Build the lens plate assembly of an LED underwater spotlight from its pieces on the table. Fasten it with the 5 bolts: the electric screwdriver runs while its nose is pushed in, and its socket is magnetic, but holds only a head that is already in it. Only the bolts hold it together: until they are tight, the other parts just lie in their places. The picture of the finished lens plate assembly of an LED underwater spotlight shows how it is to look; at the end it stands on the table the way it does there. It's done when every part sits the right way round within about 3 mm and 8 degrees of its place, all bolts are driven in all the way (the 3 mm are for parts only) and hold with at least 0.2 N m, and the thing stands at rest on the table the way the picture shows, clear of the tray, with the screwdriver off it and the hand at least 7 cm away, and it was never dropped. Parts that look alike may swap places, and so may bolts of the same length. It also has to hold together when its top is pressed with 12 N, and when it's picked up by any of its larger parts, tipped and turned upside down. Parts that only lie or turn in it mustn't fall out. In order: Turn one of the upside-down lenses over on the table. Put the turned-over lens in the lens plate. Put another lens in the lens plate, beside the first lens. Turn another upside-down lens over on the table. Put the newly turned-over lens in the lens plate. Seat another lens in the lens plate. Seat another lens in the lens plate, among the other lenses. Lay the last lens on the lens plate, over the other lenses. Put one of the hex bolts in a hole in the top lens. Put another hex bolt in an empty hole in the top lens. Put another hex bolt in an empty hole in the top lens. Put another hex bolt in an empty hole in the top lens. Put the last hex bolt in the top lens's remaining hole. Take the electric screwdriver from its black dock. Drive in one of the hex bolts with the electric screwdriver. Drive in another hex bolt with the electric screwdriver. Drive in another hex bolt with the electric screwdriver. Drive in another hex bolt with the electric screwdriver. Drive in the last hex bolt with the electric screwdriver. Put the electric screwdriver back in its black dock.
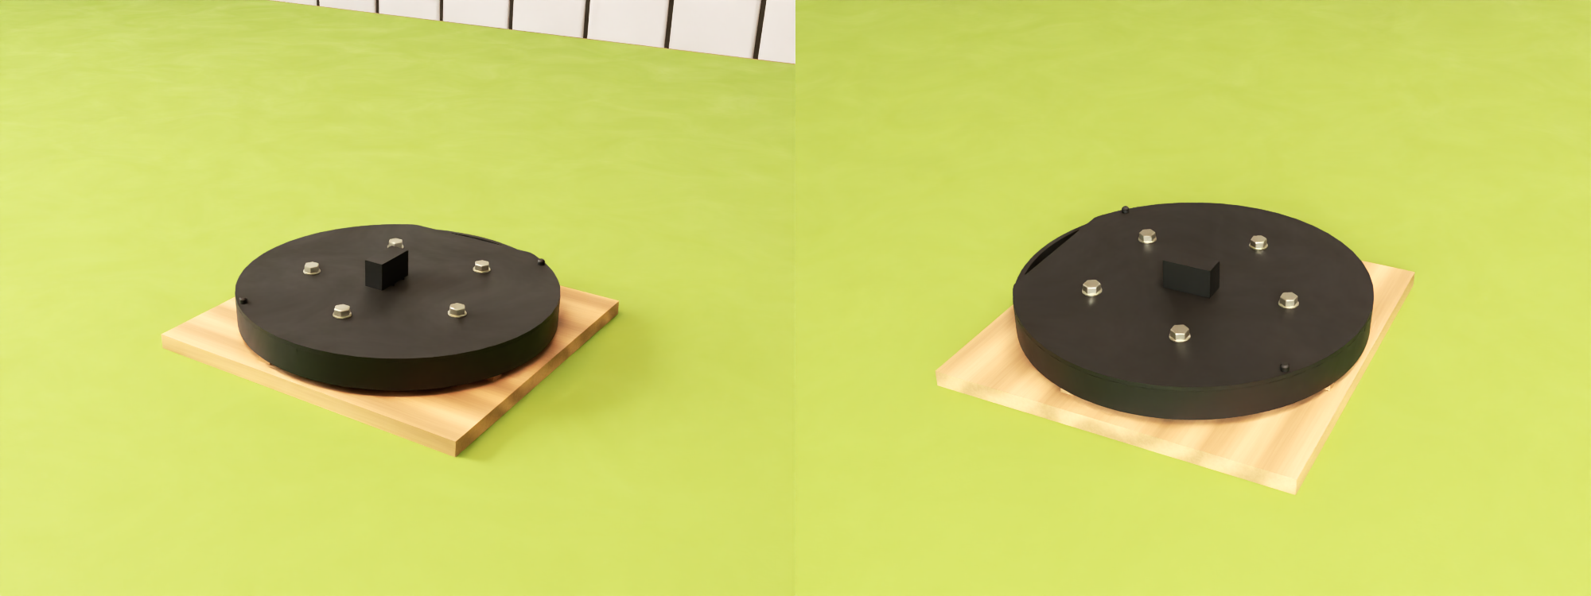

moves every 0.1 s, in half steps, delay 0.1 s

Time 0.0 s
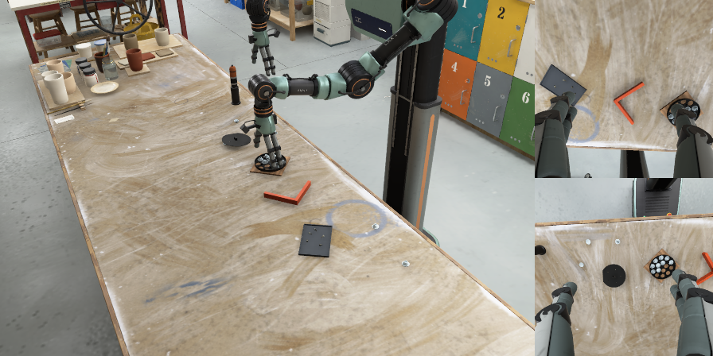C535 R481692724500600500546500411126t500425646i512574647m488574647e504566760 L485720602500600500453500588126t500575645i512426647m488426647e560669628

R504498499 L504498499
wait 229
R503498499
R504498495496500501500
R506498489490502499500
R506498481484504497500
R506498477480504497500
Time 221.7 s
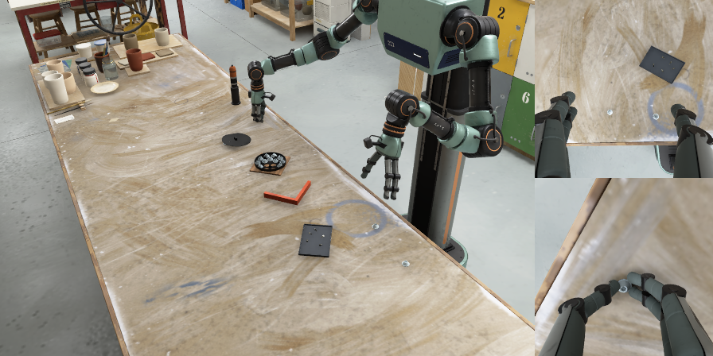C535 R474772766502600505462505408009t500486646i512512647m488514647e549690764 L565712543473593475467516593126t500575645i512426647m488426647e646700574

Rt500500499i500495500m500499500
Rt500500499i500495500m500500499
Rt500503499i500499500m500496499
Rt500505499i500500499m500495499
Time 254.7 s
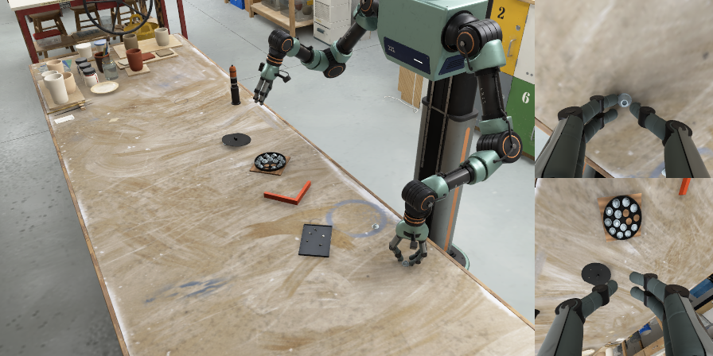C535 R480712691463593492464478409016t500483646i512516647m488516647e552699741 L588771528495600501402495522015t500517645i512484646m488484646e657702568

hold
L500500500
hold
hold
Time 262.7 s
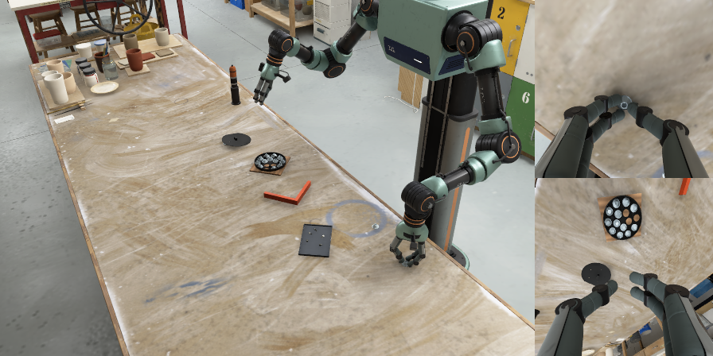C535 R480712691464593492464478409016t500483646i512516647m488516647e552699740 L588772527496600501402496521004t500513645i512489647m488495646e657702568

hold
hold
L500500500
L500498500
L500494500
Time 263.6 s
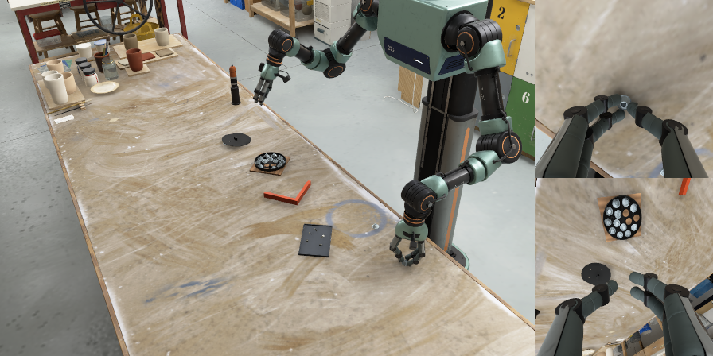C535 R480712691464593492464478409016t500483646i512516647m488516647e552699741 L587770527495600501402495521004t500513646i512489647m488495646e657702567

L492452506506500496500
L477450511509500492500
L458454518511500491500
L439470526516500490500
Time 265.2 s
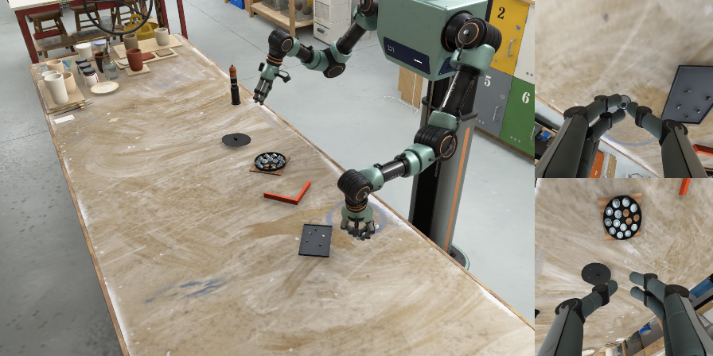C535 R480712691463593492464478409016t500483646i512516647m488516647e552699741 L554757542513596526403507522004t500513646i512489647m488495646e612697571

hold
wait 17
B500496500
B500489500
B500480500
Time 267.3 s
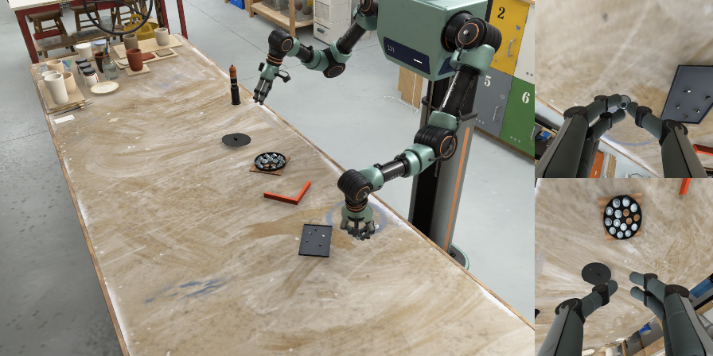C535 R479712691463593492464478409016t500483646i512516647m488516647e552699741 L554757543513596527403507522004t500513646i512489647m488495646e612697572

B500472500
R499500508500500500500 B500464500
R500500506 B500457500
B500451500
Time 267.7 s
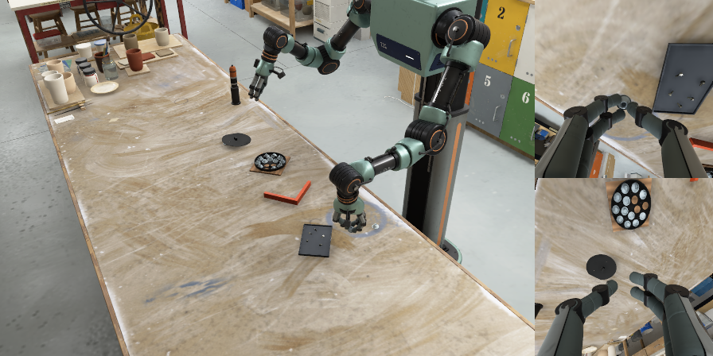C535 R474712703463593493464479409016t500483646i512516647m488516647e547699750 L548757554513596527403507522004t500513646i512489647m488495646e607697581

B500446500
B500439500
B500435499
B500431499
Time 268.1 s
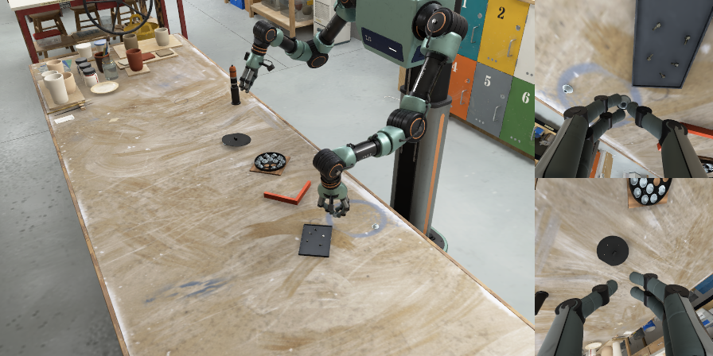C535 R463712723463593493464479409016t500483646i512516647m488516647e537700769 L537757574513596527403507522004t500513646i512489647m488495646e597697600

B500428500
R501498503 B500425500
B500425500
B500425499
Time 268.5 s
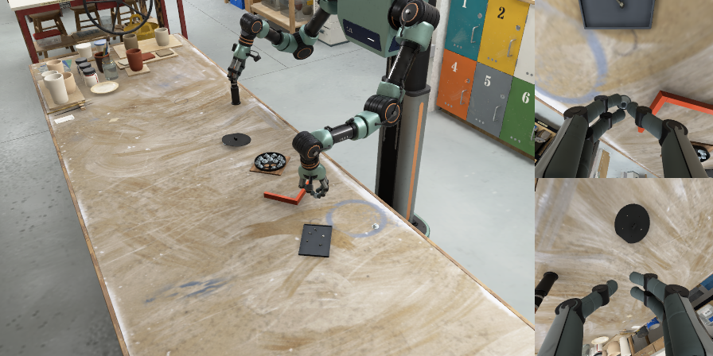C535 R449712750463593493464478409016t500483646i512516647m488516647e523699796 L523757601513596526403507522004t500513646i512489647m488495646e583697627

B500427499
B500426500
B500428500
B500432500
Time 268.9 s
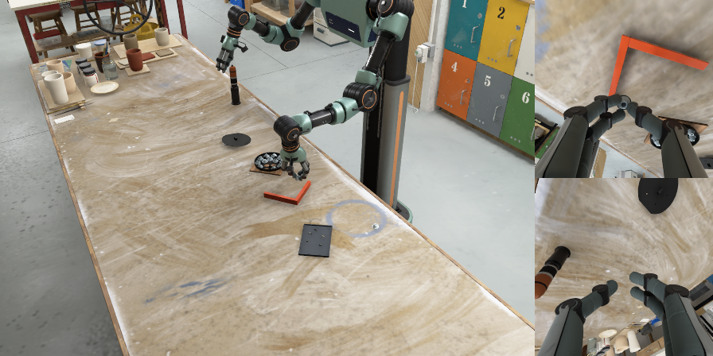C535 R435712778463593493464478409016t500483646i512516647m488516647e509699824 L509757629513596526403507522004t500513646i512489647m488495646e569697654

B500435499
B500441500
B500446500
B500453500
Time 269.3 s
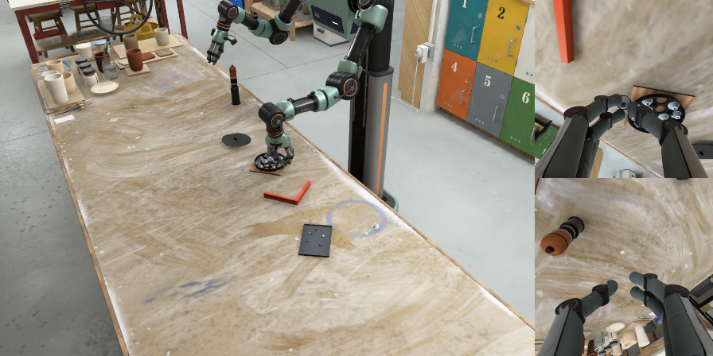C535 R423712802463593492463478409016t500483646i512516647m488516647e497699848 L497757653513596526403507522004t500513646i512489647m488495646e556697679

B500459500
B500466500
B500473500
B500481499
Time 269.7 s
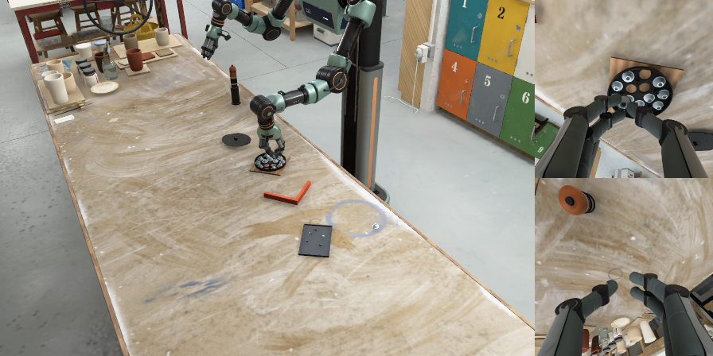C535 R416712816463593492463478409016t500483646i512516647m488516647e489699863 L489757667513596526403507522004t500513646i512489647m488495646e548697694

B500489500
hold
hold
hold
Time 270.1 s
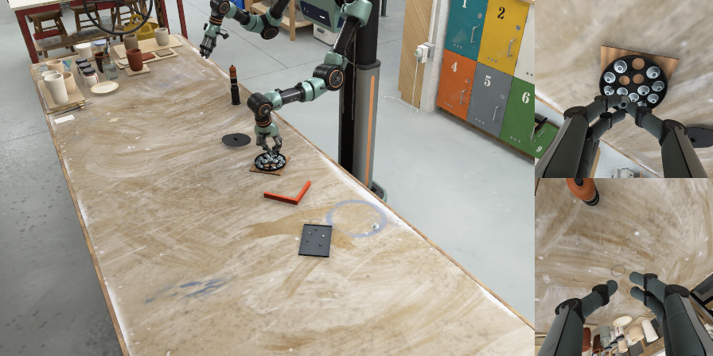C535 R414712820463593492463478409016t500483646i512516647m488516647e487699868 L488757671513596526403507522004t500513646i512489647m488495646e546697699

hold
hold
hold
hold
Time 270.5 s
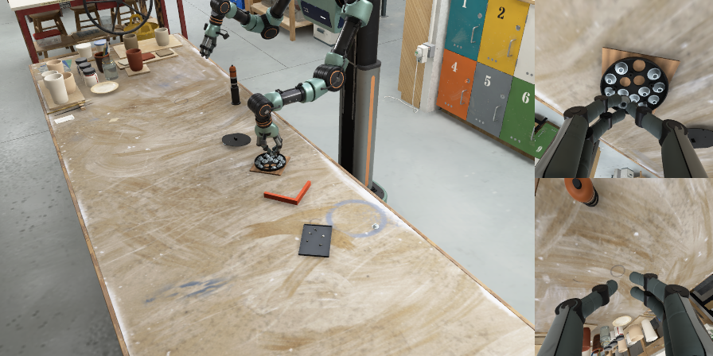C535 R414712819463593493463478409016t500483646i512516647m488516647e487699868 L488757670513596526403507522004t500513646i512489647m488495646e546697699

hold
hold
hold
hold
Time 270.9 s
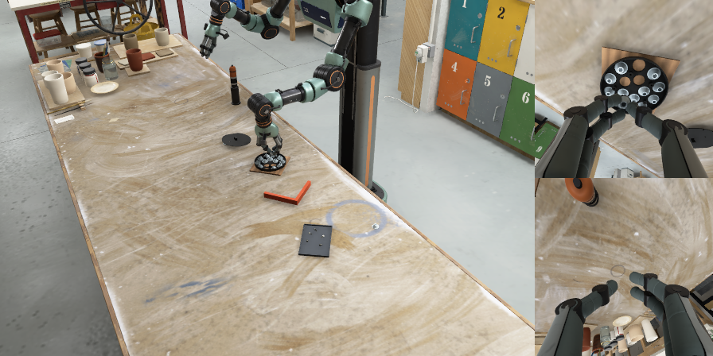C535 R414712819463593493463478409016t500483646i512516647m488516647e487699868 L488757670513596526403507522004t500513646i512489647m488495646e546697699

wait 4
L503500497
L503506490
L504512487
L506514483
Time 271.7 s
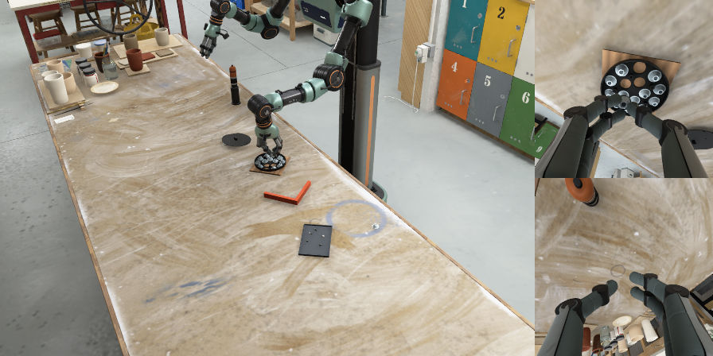C535 R414712819463593493463478409016t500483646i512516647m488516647e487699868 L488758669513596527403507522004t500513646i512489647m488495646e546697699

L508518484
L506518487
L503514490
L501506496
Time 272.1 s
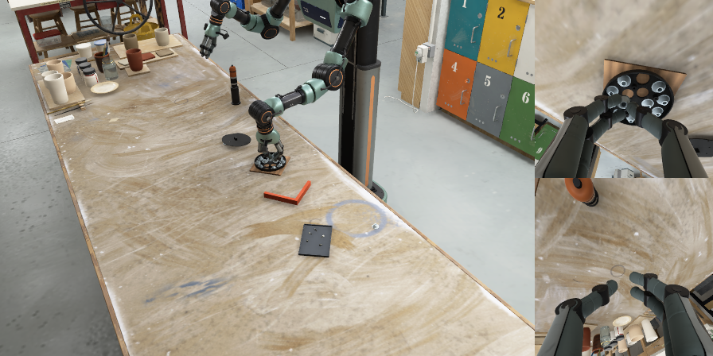C535 R414712819463593493463478409016t500483646i512516647m488516647e487699868 L489762666513595527403507522004t500513646i512489647m488495646e545695697

hold
hold
L502500501
hold
L502498501
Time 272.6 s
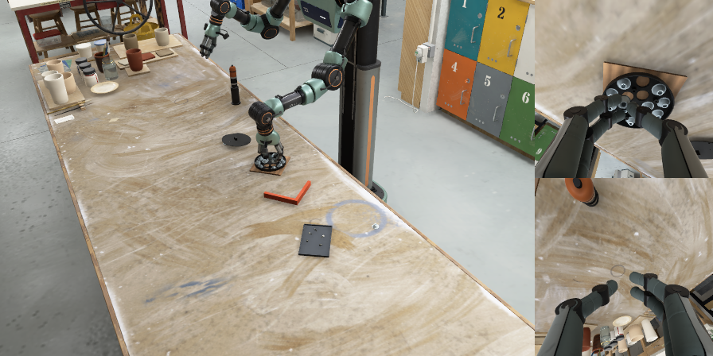C535 R414712819463593493463478409016t500483646i512516647m488516647e487699868 L489763666513596526403507522004t500513646i512489647m488495646e544695697

hold
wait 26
L501498504
L499500508
L499504515500498500500
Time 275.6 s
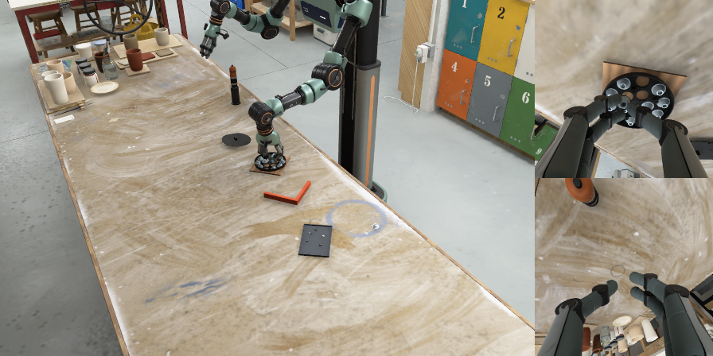C535 R414712819463593493463478409016t500483646i512516647m488516647e487699868 L489763666513596526403507522004t500513646i512489647m488495646e544695697

L499508516
L498512512
L500514506
L502514501
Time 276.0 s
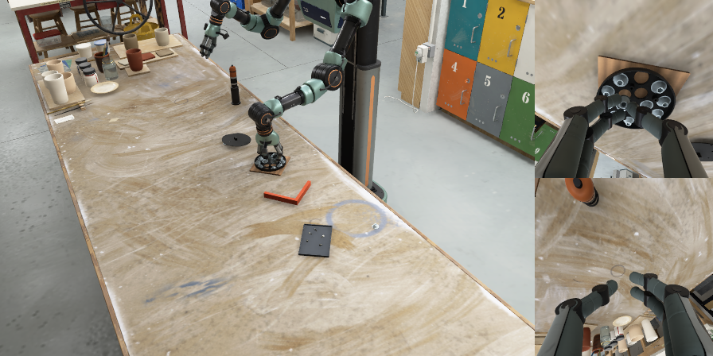C535 R414712819463593493463478409016t500483646i512516647m488516647e487699868 L488765668513596527402507521004t500513646i512489647m488495646e544696698

L503510499
L501504498
L502502501
hold
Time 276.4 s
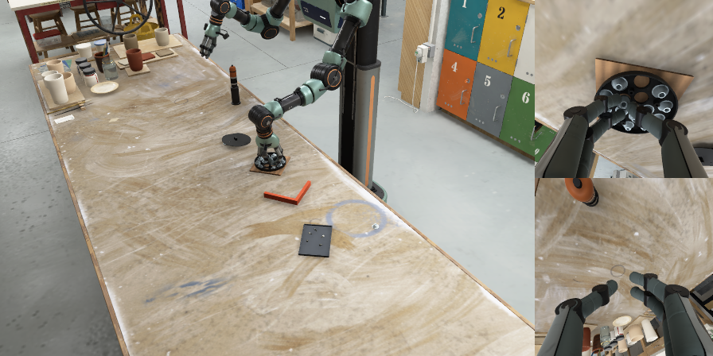C535 R414712819463593493463478409016t500483646i512516647m488516647e487699868 L488768668513596527403507521004t500513646i512489647m488495646e543696698

hold
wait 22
L500498500
hold
L499500502
